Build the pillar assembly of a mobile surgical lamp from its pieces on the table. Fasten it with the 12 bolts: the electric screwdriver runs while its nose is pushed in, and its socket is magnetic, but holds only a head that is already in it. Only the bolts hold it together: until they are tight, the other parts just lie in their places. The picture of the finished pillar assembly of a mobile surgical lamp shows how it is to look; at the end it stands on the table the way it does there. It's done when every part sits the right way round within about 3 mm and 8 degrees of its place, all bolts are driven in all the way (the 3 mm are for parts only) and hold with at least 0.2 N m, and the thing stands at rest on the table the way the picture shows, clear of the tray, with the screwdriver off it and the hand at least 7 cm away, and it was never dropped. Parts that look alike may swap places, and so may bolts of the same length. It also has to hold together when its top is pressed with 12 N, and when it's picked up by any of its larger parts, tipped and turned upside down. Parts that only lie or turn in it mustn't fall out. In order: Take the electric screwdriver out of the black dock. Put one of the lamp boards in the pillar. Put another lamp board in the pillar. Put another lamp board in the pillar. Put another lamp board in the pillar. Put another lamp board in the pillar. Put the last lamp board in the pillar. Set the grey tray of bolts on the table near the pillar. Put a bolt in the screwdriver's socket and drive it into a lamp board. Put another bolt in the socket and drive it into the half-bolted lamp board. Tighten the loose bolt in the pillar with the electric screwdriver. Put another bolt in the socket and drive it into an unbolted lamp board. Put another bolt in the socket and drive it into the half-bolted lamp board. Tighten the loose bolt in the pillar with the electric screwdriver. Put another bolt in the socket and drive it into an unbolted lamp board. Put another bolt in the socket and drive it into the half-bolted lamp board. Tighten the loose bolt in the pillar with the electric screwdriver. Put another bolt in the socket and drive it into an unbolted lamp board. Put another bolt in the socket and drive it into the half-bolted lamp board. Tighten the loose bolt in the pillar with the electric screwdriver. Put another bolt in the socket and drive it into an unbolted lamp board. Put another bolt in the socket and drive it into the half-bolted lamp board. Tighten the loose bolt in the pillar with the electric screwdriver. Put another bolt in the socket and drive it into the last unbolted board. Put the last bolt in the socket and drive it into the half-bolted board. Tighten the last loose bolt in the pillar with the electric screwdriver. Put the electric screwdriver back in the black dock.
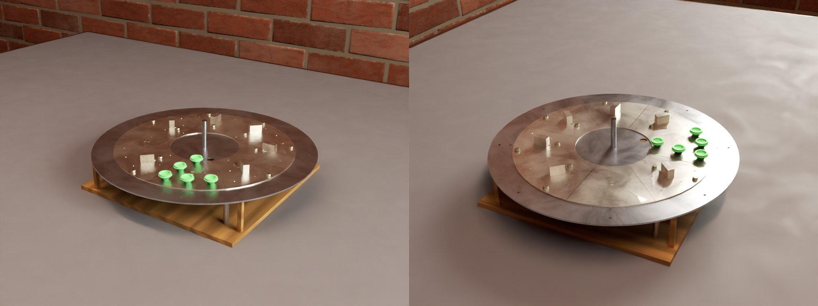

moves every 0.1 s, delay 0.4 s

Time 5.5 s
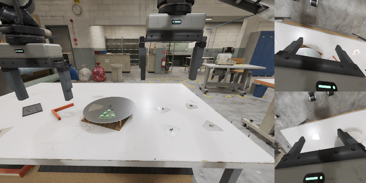C521 R518520315500600500400500502110e575498284 L441533314500600499400500503110e391510273 E501521

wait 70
R500496500 L500496500
R500488500e500488500 L500488500e500488500
R500480500e501479500 L500480500e499479500
R500477500e502475501 L500477500e499476500
R500481500e502479501 L500481500e499479500
R500487500 L500487500
hold
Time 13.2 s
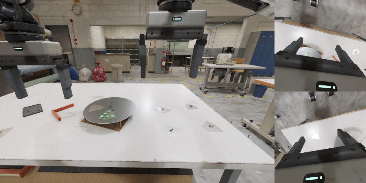C521 R519519315500600500400500502110e574497284 L441531314500600499400500503110e392510273 E501521

hold
hold
hold
hold
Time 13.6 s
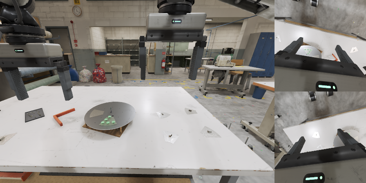C521 R519519315500600500400500502110e574497284 L441532314500600499400500502110e392510273 E501521

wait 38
E492505
E468518
E439535
E418548
E417548
E438536
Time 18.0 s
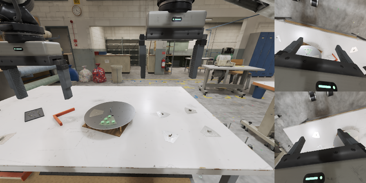C522 R517518316500600500400500501110e573497285 L439531313500600499400500501110e391510271 E500522

hold
hold
hold
hold
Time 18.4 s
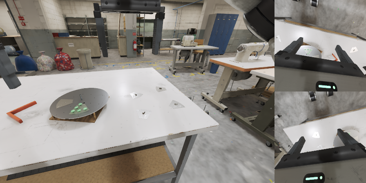C532 R489514317500600500405500470110e551493306 L415527291500600499405500470110e382505236 E482532

hold
hold
hold
hold
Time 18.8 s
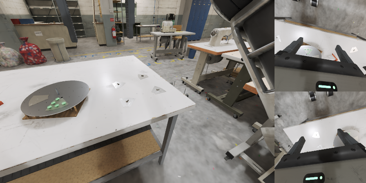C535 R481513316500600500408500462110e545492310 L410526284500600500407500462110e382504226 E477535

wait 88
E508500
E530500
E563500
E597500
E623500
E635500
E632500
E615500
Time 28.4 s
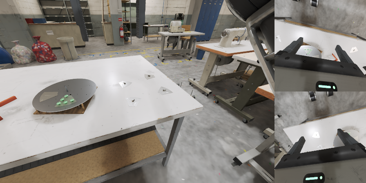C535 R495513318500600500403500476110e557492302 L420526297500600499403500477110e383504244 E486535

E584500
hold
hold
hold
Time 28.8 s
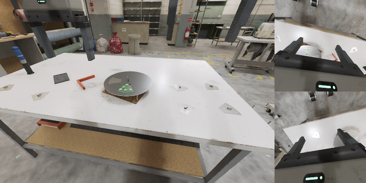C535 R543513307500600500405500531110e588492261 L468526328500600499405500531110e410504303 E518535

hold
hold
hold
hold
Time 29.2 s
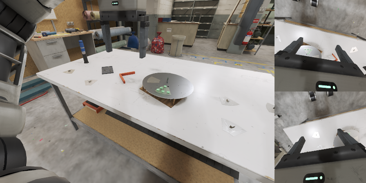C535 R560513295500600500414500551110e593492240 L491526332500600499414500551110e429504321 E531535

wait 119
B500500502
R498500502500499500500 L498500500500499500500 B500500508
R495500504500498500500 L493500500500498500500e493498496 B500500516
R492500506500497500500 L488500500500497500500 B500500524
R491500507500497500500 L486499499500497500500 B500500532
R490500508500497500500 L486500499500497500500e487499494 B500500539
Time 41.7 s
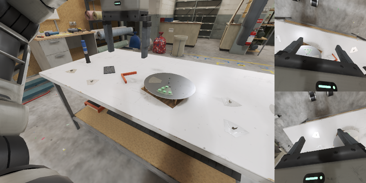C535 R560513295500600500414500551110e593492240 L492526332500600499414500551110e429504321 E531535

R490500508500497500500 L486500499500497500500 B500500546
R490500507500496500500 L486500499500497500500e488499493 B500500553
R491500507500496500500 L487500499500497500500 B500500559
R491500506500497500500 L488500498500497500500e489499493 B500500565
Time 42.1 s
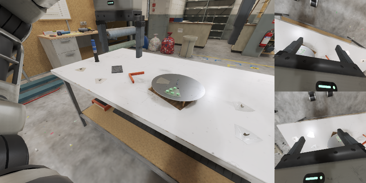C535 R556513298500600500412500548110e590491243 L486526332500600499412500548110e424504319 E531535

R491499506501498500500 L489499498500497500500 B500500570
R492500505501498500500 L490499499500497500500 B500500574
R494500504500498500500 L491500499500497500500e492500495 B500500577
R495500503500498500500 L492500499 B500500580
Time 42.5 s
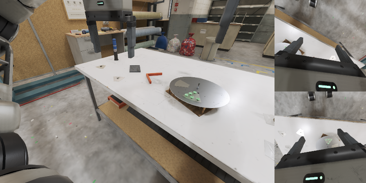C535 R553513301500600499410500543110e586491246 L481526332500600499410500544110e419504316 E531535

R495500503500498500500 L494500499500499500500 B500500583
R496500503 L495500499500499500500e496499496 B500500584
R497500502500499500500 L496500499500499500500 B500500585
R498500500 B500500585
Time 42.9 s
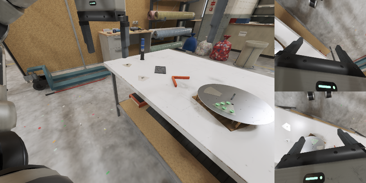C535 R550513303500600500408500540110e583491248 L477526331500600499408500540110e415504314 E531535

B500500584
B500500582
R502500499 L502500500 B500500579
R503500498500501500500 L503500500 B500500576
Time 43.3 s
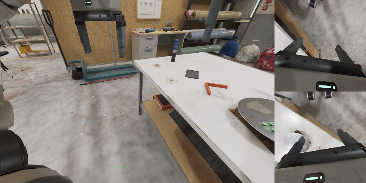C535 R548513304500600500408500539110e582491249 L475526331500600499408501539110e414504313 E531535

R504500498 L505500501500501501500 B500500573
R505500497500502500500e503497495 L506500501500502500500 B500500568
R506500496 L508500501500502500500e507501505 B500500563
R507499495500502500500 L509499501500502500500 B500500557
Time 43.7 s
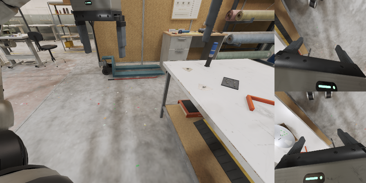C535 R549513303500600500408500539110e583491249 L476526331500600499408501539110e414504313 E531535

R507500495500503500500 L510500502500502500500 B500500551
R508500495500503500500 L511500502500503500500e510500507 B500500544
R509500494500503500500 L512500501500503500500 B500500536
R510501493500503500500 L513500501500503500500e512501507 B500500529
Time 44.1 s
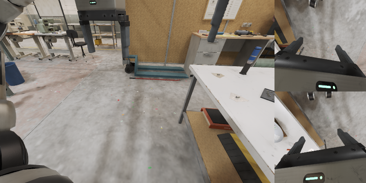C535 R551513302500600500409500541110e584490247 L479526331500600499409500542110e417503315 E531535

R510500492500503500500 L514500501500503500500 B500500521
R510500493500504500500 L514500501500504500500 B500500513
R510500492500504500500 L514500501500504500500e513500507 B500500506
R510500492500503500500 L514500501500504500500 B504500501
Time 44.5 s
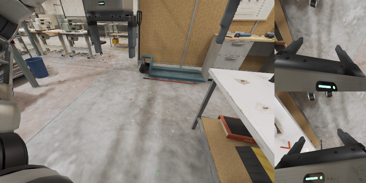C535 R555513299500600500411500546110e588491244 L484526332500600499411500546110e422504317 E531535

R508500494500503500500 L511501501 B512500499
R505500497 L508501501500501500500 B521500500
L504501501500501500500 B529500500
B536500500
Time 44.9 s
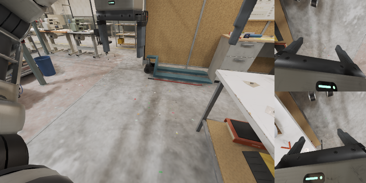C535 R559513296500600500414500550110e592491241 L490526332500600499414501551110e427504320 E531535

B544500500
R501501501 B551500500
R501501501 B556500500
B561500500
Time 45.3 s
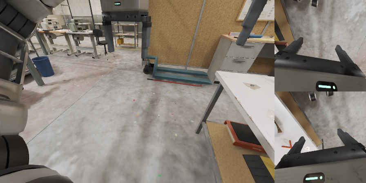C535 R560513295500600500414500552110e593491240 L492526332500600499415500552110e429503320 E531535

B565500500
B569500499
B571500499
B572500500
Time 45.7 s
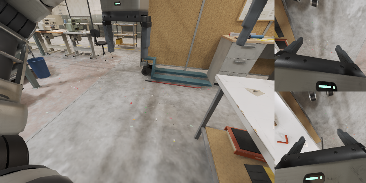C535 R560513295500600500414500552110e593491240 L492526332500600499415500552110e429503320 E531535

B571500500
B571500500
B569500500
B566500500
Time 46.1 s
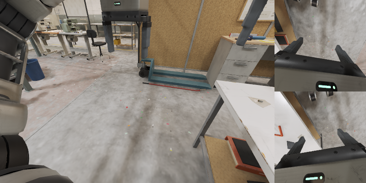C535 R560513295500600500414500552110e593491240 L492526332500600499415500552110e428503320 E531535

B562500499
B557500499
B552500500
B545500500
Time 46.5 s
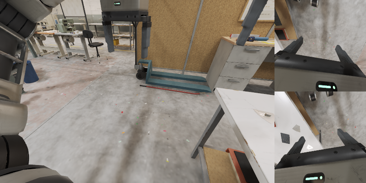C535 R560513295500600500414500552110e593491240 L492526332500600499415500552110e428503320 E531535

B538500500
B530500500
B522500500
B514500500
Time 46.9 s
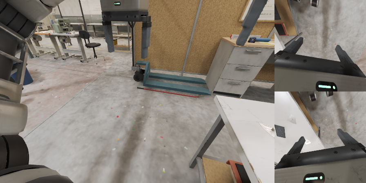C535 R560513295500600500414500551110e593491240 L492526332500600499415500552110e428503320 E531535

hold
R500500498 L501499500 B501500496
R502500497500501500500 L504499500500501500500 B500500489
R506500495500503500500 L509500500500502500500 B500500480
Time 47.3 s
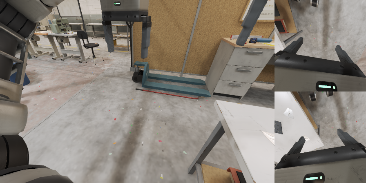C535 R560513295500600500414500551110e593491240 L492526332500600499415500552110e428503320 E531535

R509500493500504500500 L513501500500503500500 B500500472
R510499491500503500500 L514500499500504500500 B500500465
R510500491500503500500 L514500499500504500500 B501500458
R509501492500504500500e506499489 L514500500500503500500 B501500451
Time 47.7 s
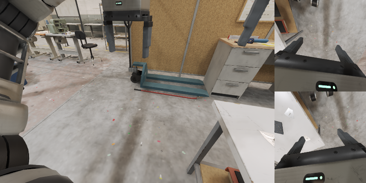C535 R561513294500600500415500553110e594491239 L494526332500600499415501553110e430503320 E531535

R508500492500504500500 L514500500500503500500 B500500444
R508499492500503500500 L513500499500503500500 B500500438
R507499492500503500500 L512500498500503500500 B500500433
R507500493 L511500499500503500500 B500500428
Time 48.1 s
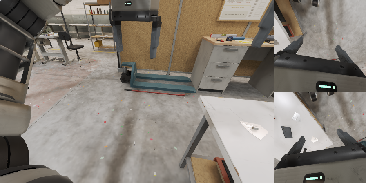C535 R565513290500600500418500558110e597491235 L500526332500600499418501557110e435502321 E531535

R506500493500502500500 L509500499501503500500 B500500424
R505500494500502500500e503498492 L508500499501502500500 B500500421
R504500496500502500500 L507500499500502500500 B500500418
R503500496 L506500499 B500500416
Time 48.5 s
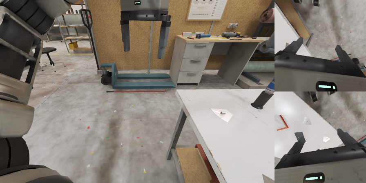C535 R568513287500600500421500561110e599492231 L505526332500600499421501561110e440501322 E531535

R503500496500501500500 L505500499 B500500415
L503500500 B500500415
R501499499500501500500 L501500500 B500500416
B500500417
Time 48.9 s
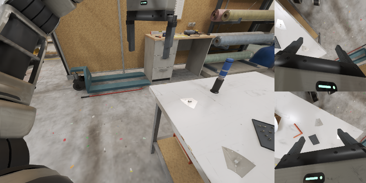C535 R570513285500600500422500563110e601491229 L508526332500600499423500563110e443500322 E531535

R499500501 L499500500 B500500419
R498500502500499500500 L498500500 B500500422
R497500503 L495500500 B500500425
R497500504500499500500 L494500501500499500500 B500500429
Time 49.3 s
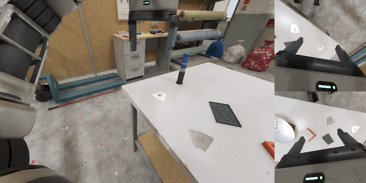C535 R571513284500600500423500564110e601491228 L509526332500600499423500563110e444500322 E531535

R496500505500498500500 L493499501500498500500 B500500435
R495500505500497500500 L491500501500497500500 B500500441
R494500506 L490500501 B500500447
R493500507500498500500 L489500501500498500500 B500500453
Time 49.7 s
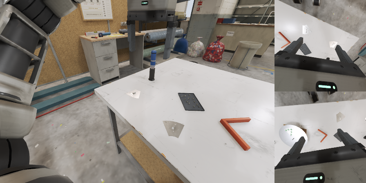C535 R570513285500600500422500563110e600491229 L507526332500600499422500563110e442500322 E531535

R493500508500497500500 L489500501500497500500 B500500460
R492500508500496500500 L488500501500496500500 B500500467
R492500508500497500500 L487500501500497500500 B500500475
R491500508500497500500 L485500500500497500500 B500500483
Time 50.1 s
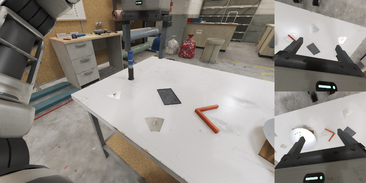C535 R567513288500600500420500560110e598491232 L503526332500600499420500560110e439501322 E531535

R490500509500496500500 L485500500500496500500 B500500492
R490500509500496500500 L485500500500496500500
R491500508500497500500 L487500500500497500500
R494500505500498500500 L491500500500498500500
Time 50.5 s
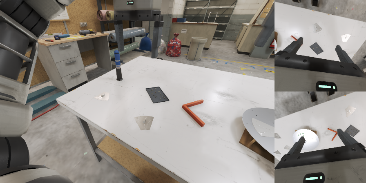C535 R564513291500600500417500556110e596491235 L498526332499600499417500556110e434502322 E531535

R498500502 L496500500
hold
R499500500 L499500500
R499500500
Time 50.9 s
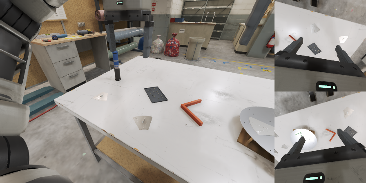C535 R560513295500600500415500552110e593491239 L492526332500600499415500552110e430504321 E531535

L500500500
hold
hold
hold
hold
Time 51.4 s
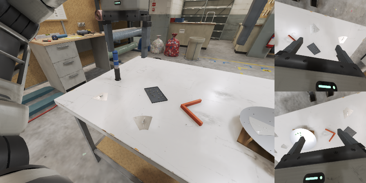C535 R560513295500600500415500552110e593491239 L492526332500600499415500552110e429504321 E531535

L502501498499500498500
L505501496497500496500
L509501494494500493500e497501499
L513501491492500490500
L516500488489500488500e494502499
L519498485487499485500
L523494483485498482500e491504498
